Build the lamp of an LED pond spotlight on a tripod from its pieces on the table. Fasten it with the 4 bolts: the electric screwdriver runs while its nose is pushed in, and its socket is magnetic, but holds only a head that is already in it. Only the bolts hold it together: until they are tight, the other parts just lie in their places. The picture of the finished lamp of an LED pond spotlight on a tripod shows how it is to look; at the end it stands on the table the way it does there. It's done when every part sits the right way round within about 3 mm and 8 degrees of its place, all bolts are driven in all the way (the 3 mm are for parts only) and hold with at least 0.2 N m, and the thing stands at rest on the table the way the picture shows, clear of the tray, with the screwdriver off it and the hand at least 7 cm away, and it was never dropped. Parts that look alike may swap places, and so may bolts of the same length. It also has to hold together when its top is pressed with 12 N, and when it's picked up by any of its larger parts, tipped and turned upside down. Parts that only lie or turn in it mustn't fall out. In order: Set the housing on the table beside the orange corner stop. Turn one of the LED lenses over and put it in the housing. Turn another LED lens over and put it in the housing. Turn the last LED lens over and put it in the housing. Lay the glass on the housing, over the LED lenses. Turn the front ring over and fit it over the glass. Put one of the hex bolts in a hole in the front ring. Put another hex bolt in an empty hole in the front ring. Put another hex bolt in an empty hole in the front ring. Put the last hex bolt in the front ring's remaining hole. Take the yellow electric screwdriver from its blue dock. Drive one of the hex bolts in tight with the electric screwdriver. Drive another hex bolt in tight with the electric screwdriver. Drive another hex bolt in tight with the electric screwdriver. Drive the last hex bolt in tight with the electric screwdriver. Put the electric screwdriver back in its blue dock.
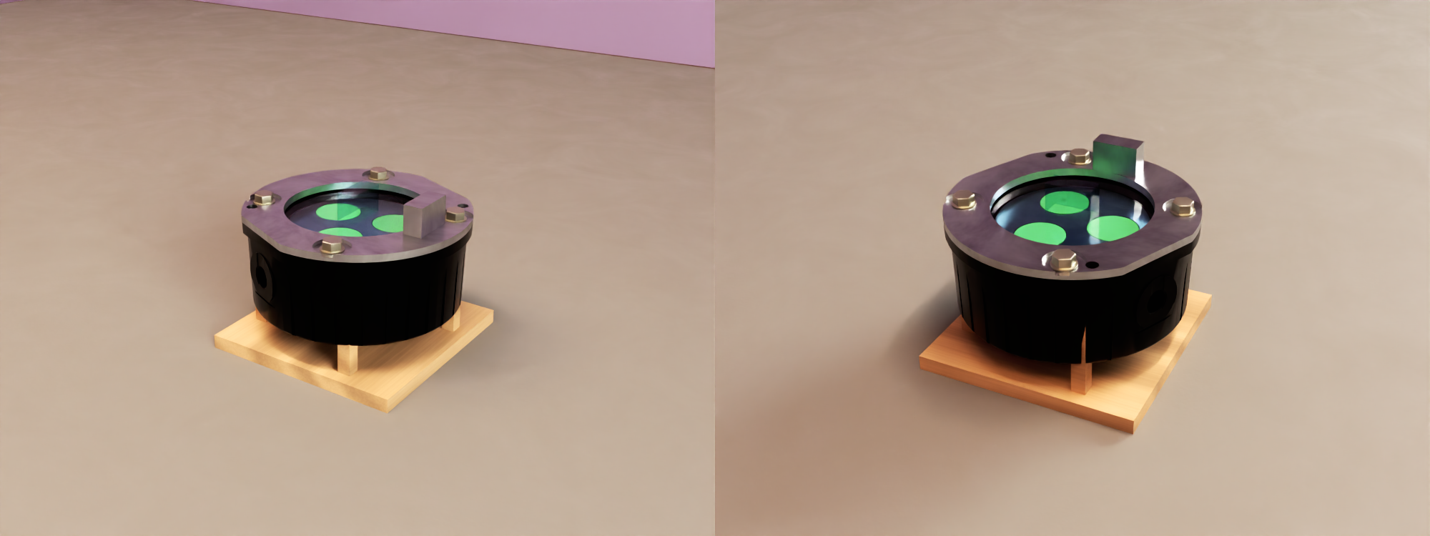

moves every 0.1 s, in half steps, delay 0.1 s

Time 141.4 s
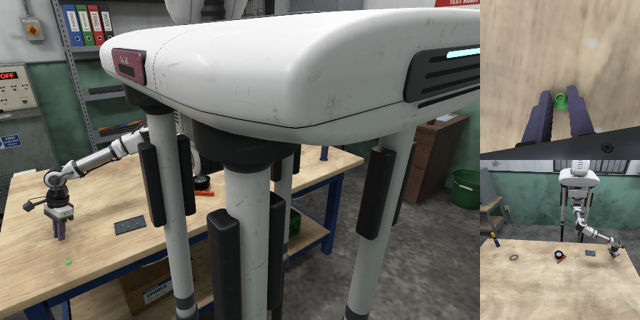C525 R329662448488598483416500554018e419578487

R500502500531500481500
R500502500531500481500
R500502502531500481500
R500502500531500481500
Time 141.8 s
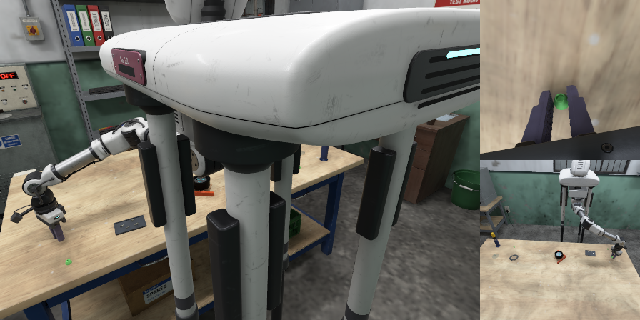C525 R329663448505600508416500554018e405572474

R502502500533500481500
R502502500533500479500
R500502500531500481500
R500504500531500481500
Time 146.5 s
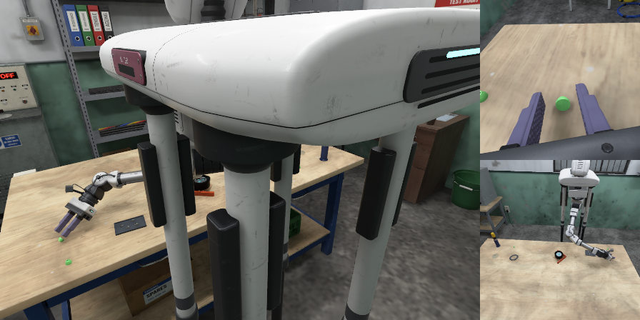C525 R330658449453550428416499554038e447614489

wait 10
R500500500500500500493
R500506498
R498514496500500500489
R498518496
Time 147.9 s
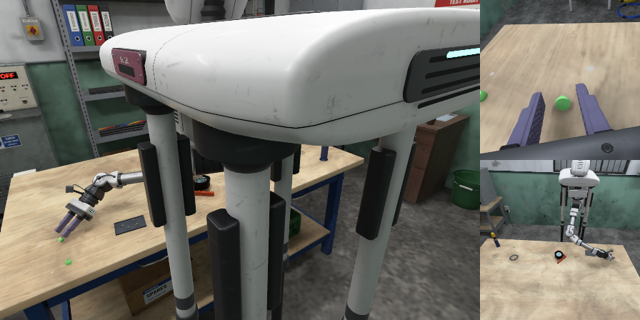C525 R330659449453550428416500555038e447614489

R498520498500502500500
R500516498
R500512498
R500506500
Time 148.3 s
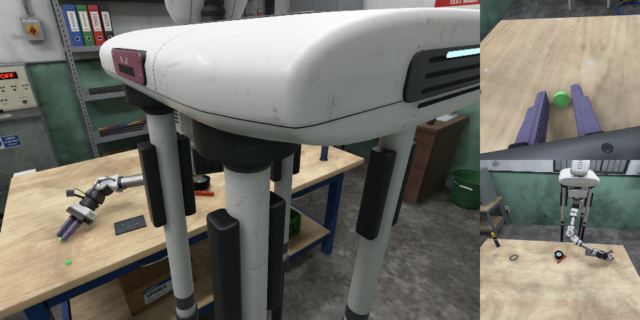C525 R330662448452550428417500555027e447616488

hold
R500500500500500500473
hold
hold
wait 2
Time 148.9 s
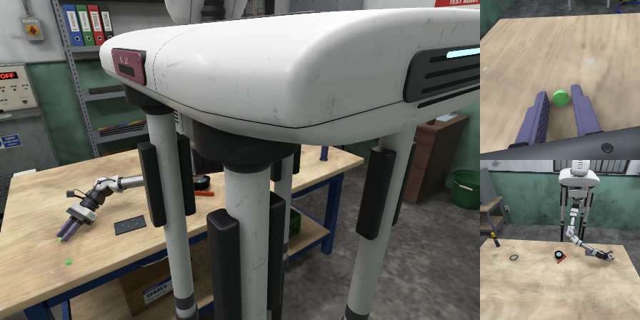C525 R330663448452550428417500555018e447616487

hold
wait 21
R500496500
R500490500
R504474504
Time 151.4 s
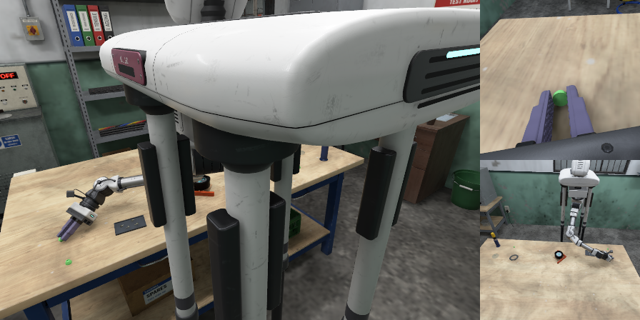C525 R330662448452550428417500555018e447616488

R510456508502500498500
R531448525506504494500
R557448544512506490500
R576456558516508489500
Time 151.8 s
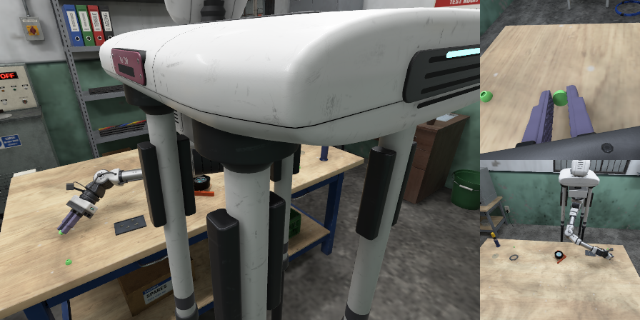C525 R333655451452553430417500556018e451611492

R584466563518508487500
R586474565518508487500
R586478565518508485500
R586482567516510485500
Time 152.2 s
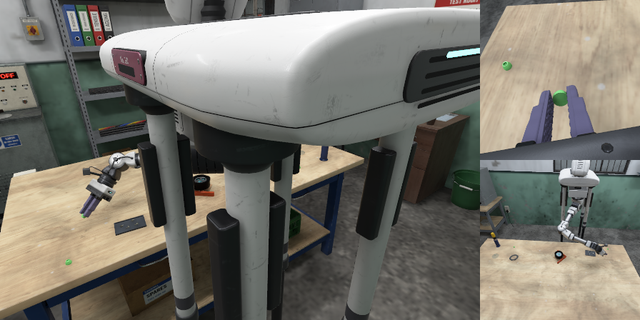C525 R350647464453566441421499562018e468599501

R588486569516510485500
R590490567519510483500
R590490567519510483500
R592492567519510483500
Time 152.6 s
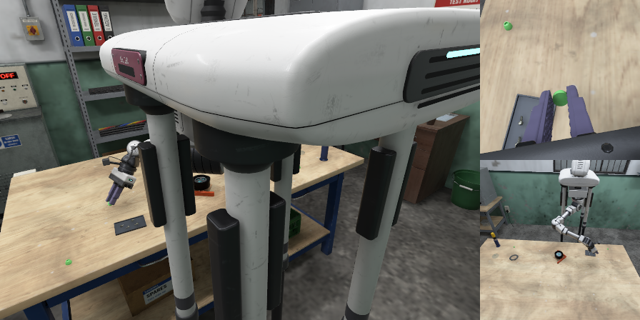C525 R372643480458579456427499569018e488584505

R592492567517510483500
R590492569517510481500
R590496569517510481500
R592498569517510481500
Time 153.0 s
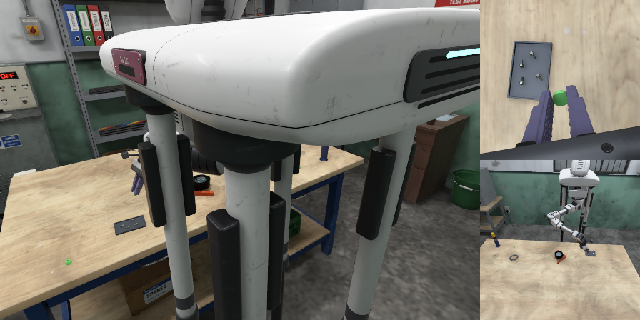C525 R389642493465588468432500574018e499575504

R592498569517510481500
R592498569515510480500
R592500569515510480500
R592504571515510478500
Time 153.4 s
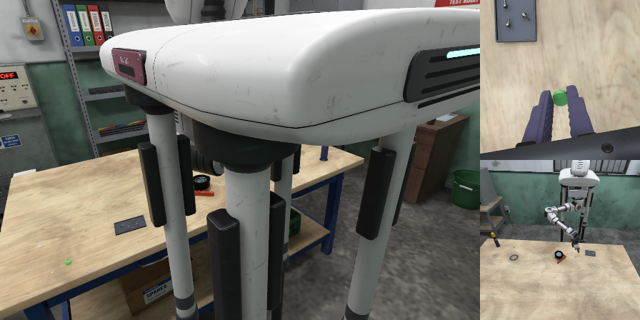C525 R412641509477596483439500579018e512563499

R592504569515512478500
R592504569515512478500
R592506569515510478500
R588508567515510480500
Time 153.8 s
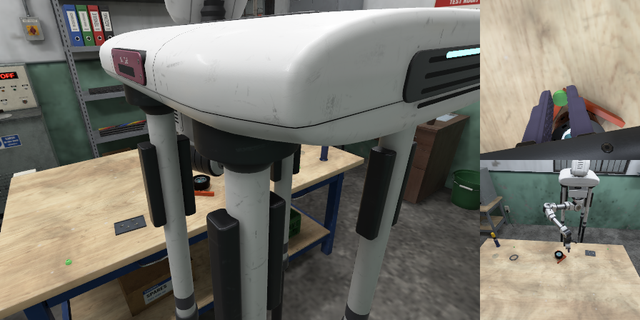C525 R432642524492600494446500584018e518556496

R580512563513510480500
R564516550508508484500
R547518535506506488500
R527518519
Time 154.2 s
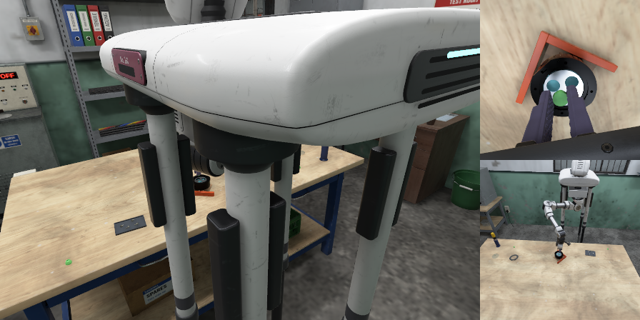C525 R448645536504600502451500587018e520554494

R510514508502500498500
R500508502
hold
hold
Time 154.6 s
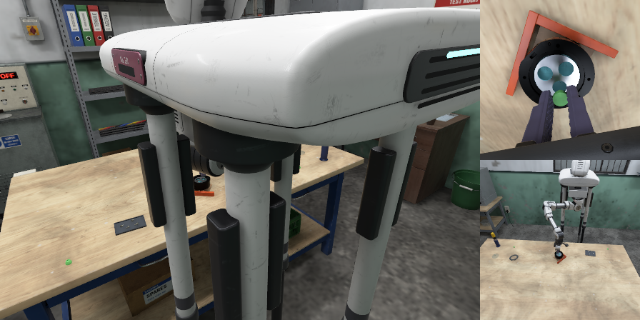C525 R451647538506600504452500588018e520555495

hold
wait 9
R500506500
R500512500
R500518500
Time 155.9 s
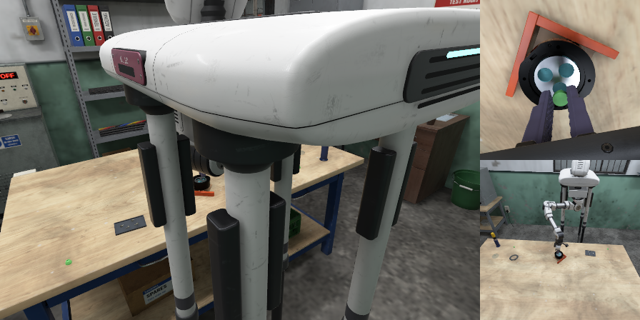C525 R451648538506600504452500588018e520555495

R502522498
R502518498
R500512500
hold
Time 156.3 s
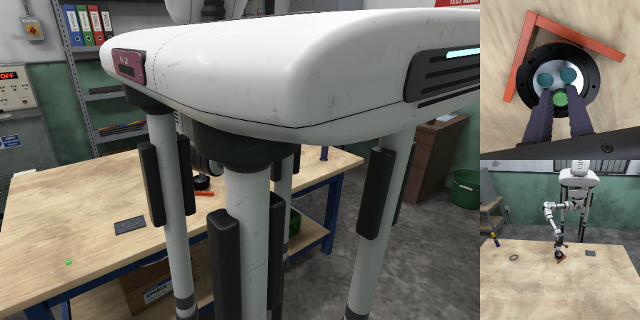C525 R451652538506600504452500588018e519557495

R500502500500502498500
hold
R500500500500500500500
hold
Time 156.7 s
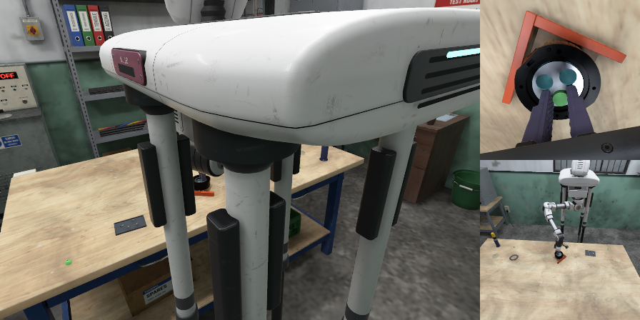C525 R451653538507600504452500588018e519557495

hold
hold
R500500500500500500514
R500500500500500500507
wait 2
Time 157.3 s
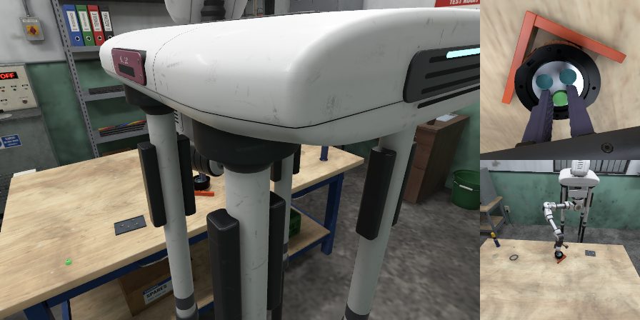C525 R451653538507600504452500588024e519557495

hold
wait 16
R500498500
R500494500
R500490500500500502488
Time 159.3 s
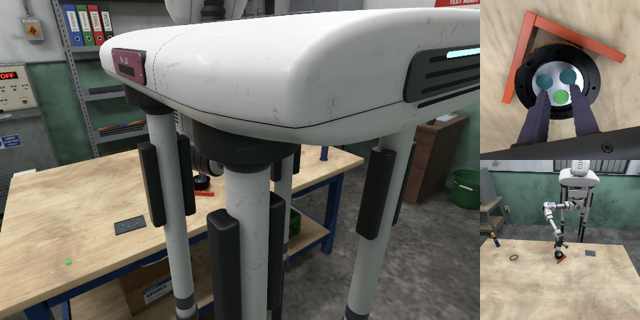C525 R451653538507600504452500588025e519557495

R498490500498500506500
R498494500496500508482
R498498498496500508500
R498502498496500506500
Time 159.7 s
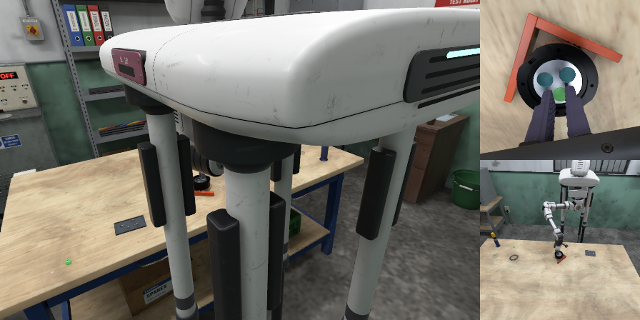C525 R450651538503600502452500588007e521557494

hold
hold
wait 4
R500502500
hold
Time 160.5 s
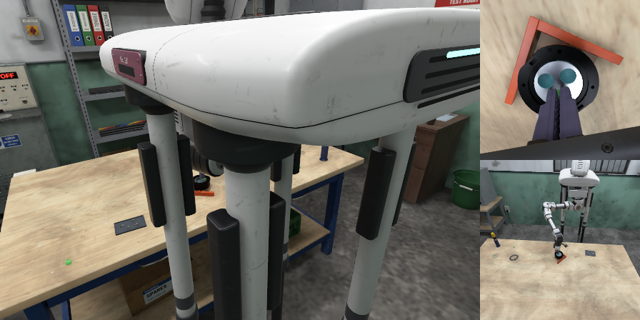C525 R450651537500600500452500588003e522558494

R500504500
hold
R500502500
R500502500
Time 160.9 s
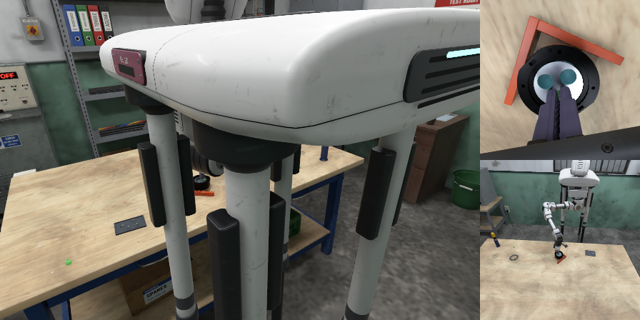C525 R450652537500600500452500588003e522559494

hold
R500502500
R500504500
hold
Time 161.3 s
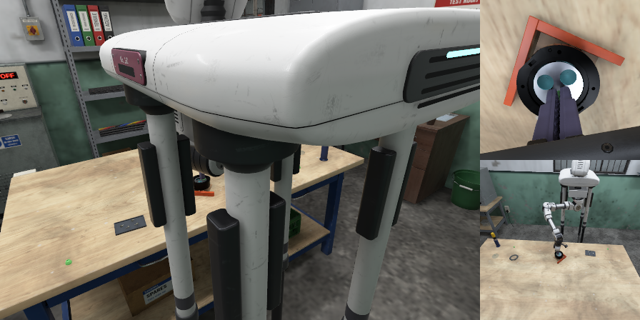C525 R450652537500600500452500588003e522559494

hold
R500502500
hold
R500504500
hold
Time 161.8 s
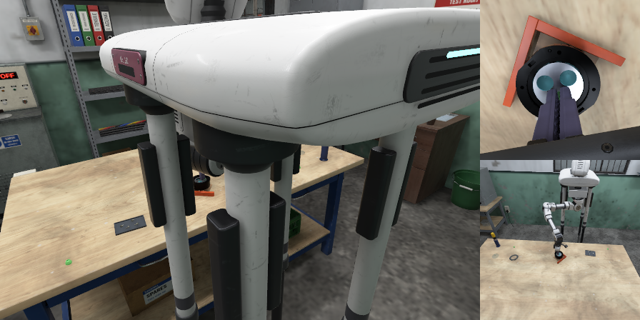C525 R450652537500600500452500588003e521559494

hold
hold
R500502500
hold
R500502500
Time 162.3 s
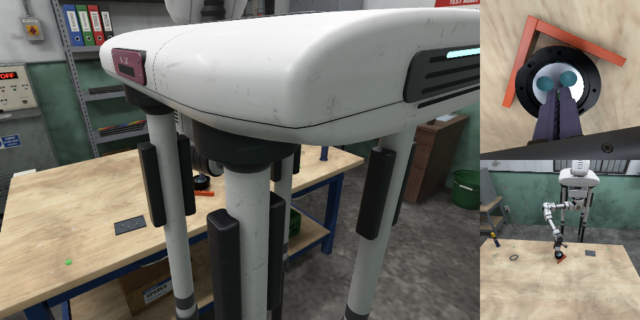C525 R450653537500600500452500588003e521559494

R500504500
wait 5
R500504500500500500512e494484502
R500498500
R500492500500500500522
R500486500
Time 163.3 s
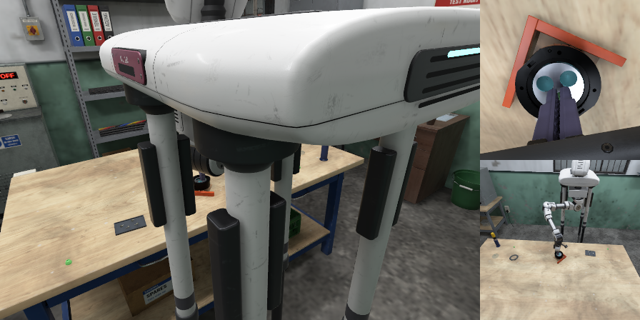C525 R450653537500600500452500588003e521557494

R500486500
R500490500
hold
hold
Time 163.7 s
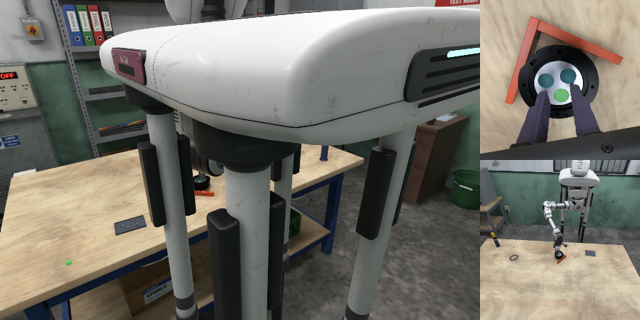C525 R450651537500600500452500588025e521556494

hold
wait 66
R500496500
R500490500
R492482490498498502500
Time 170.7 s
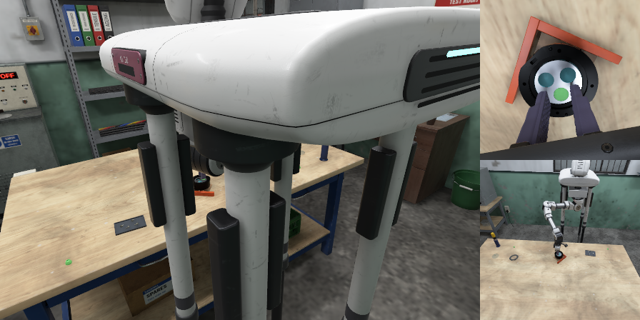C525 R450649537500600500452500588025e521555494

R481474475496494506505
R460478451494490510500
R440484426492486516504
R429492414487482518500
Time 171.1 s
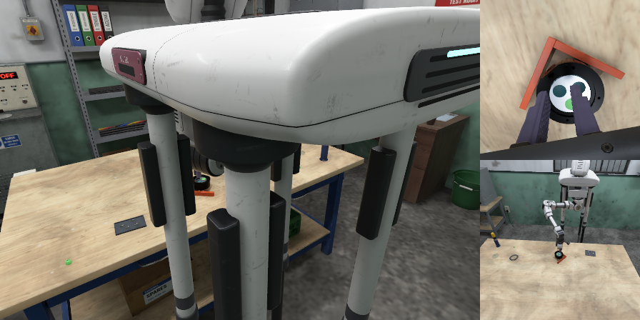C525 R442645527493600496446500584030e522554493

R427494414485482520500
R425496412485482520500
R427496410485482518503
R427496412485480518500
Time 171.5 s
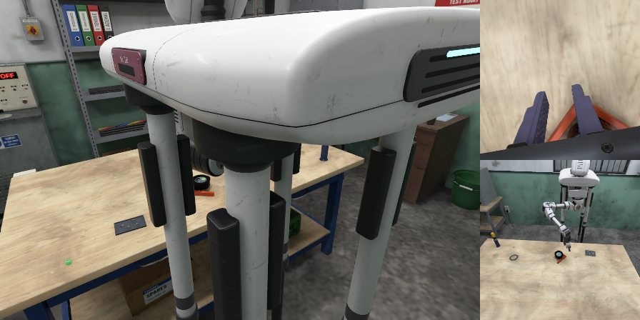C525 R426644508481597484435500576029e520559495

R427498412483480517505
R427500412482482515500
R427500412482482515507
R427500412484482515500
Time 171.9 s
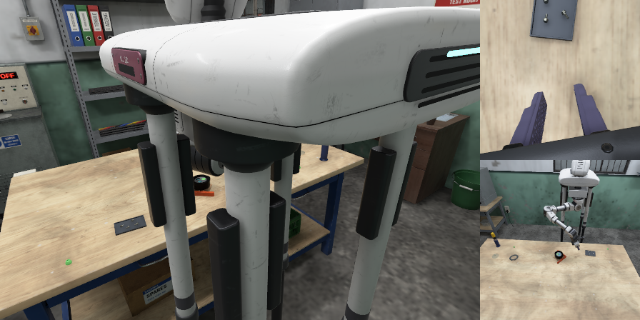C525 R412644492474592471426500567036e515565498

R427502412482482515500
R425502414482482513500
R425502416482482513500
R427504414480482513500
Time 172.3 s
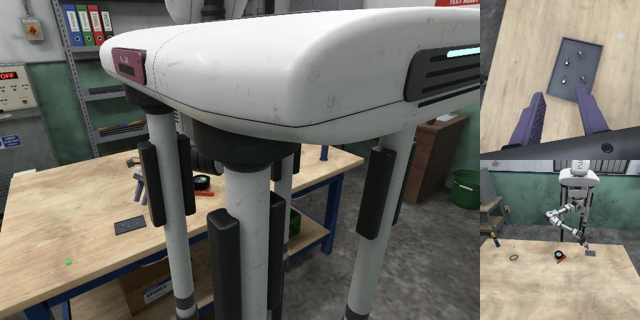C525 R395644473470584455417500556036e504575502

R429506414480482511505
R429506414480482511500
R429508414482482511500
R429508414480482511500
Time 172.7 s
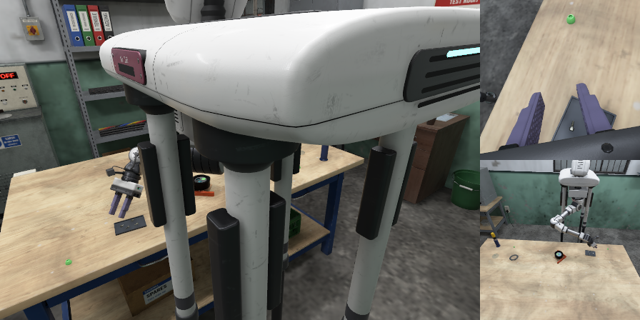C525 R377645452471572437410500543041e483590504

R429510416480482509497
R431516416480484507500
R431518416480484507500
R434522422480484507500
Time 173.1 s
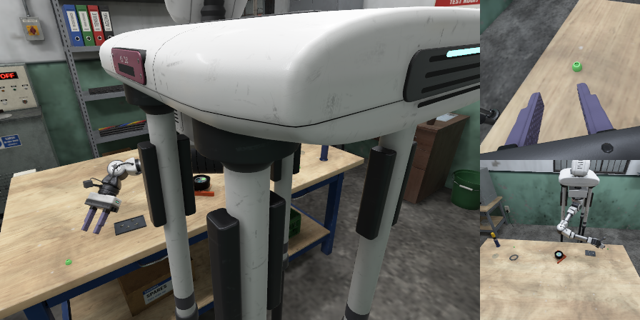C525 R364648436475561425405500532041e468599501

R442526428482486505500
R456530447488490504500
R471532465492494504500
R485526484
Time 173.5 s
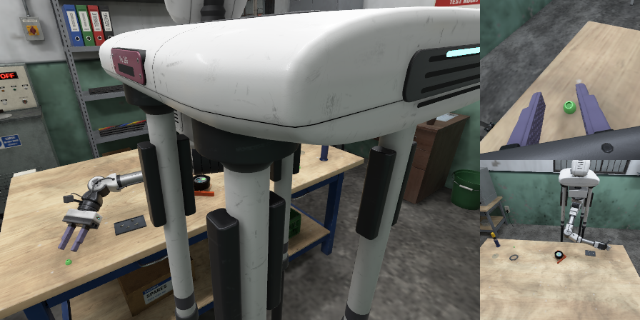C525 R352654422481551416402500522038e452610493

R494516494
R500508500500500500500
hold
hold
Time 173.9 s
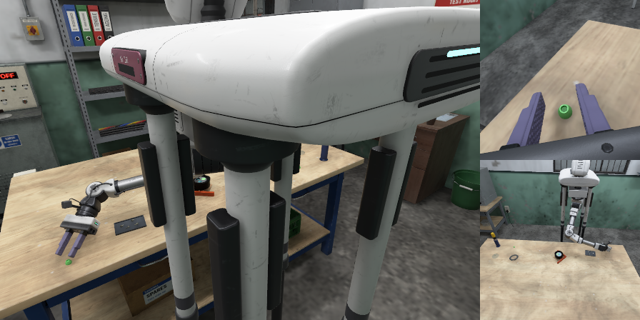C525 R351657421481550415402500522038e449613490

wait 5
R500502500500500500497
R500510500
R500518500
R500524500
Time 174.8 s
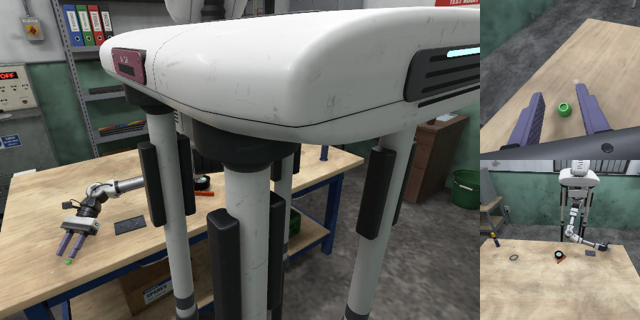C525 R351659421481550415402500522035e449614490

R500528498500500500497
R500522498
R500514500500500500497
hold
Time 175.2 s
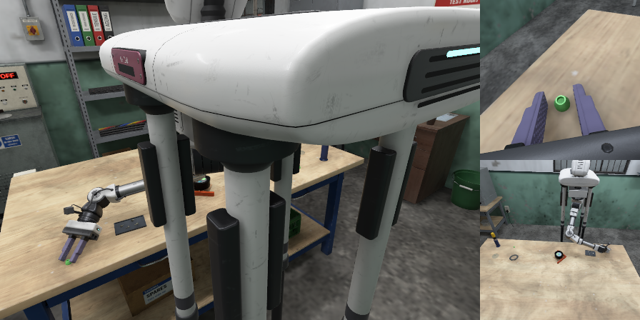C525 R351664421481550415402500522029e449616488

hold
R500500500500500500497
hold
R500500500500500500497
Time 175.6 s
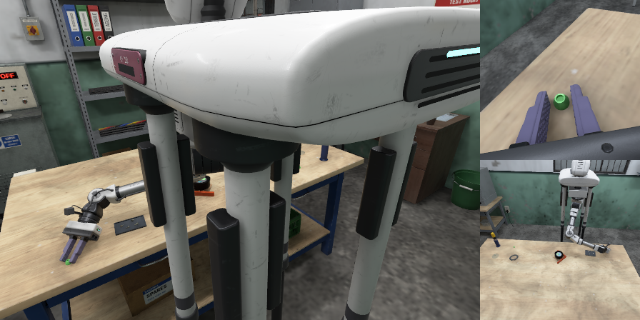C525 R351664421481550415402500521026e449616488

hold
R500500500500500500497
hold
R500500500500500500497
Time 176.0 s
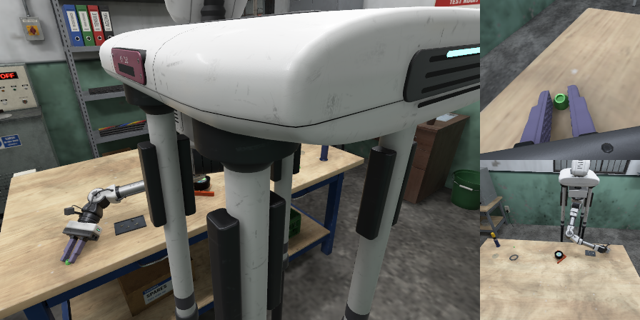C525 R351664421481550415402500521019e449616488

hold
R500500500500500500497
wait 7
R500500500502500500500
R500498500506500498500
R500494500512500496500
R500492500520500497500
